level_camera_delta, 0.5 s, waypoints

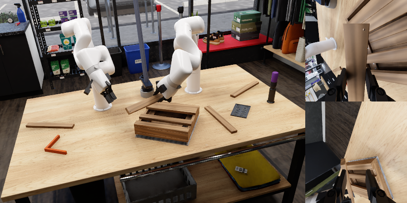R -259 672 1270, 49 77 -41, -50 63 59, 38. L -8 721 1347, -50 76 43, 50 65 -57, 37. Camera 946, -3 49 87, 100 6 0

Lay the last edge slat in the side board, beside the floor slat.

R388540482520518505504 L555527552460540493491
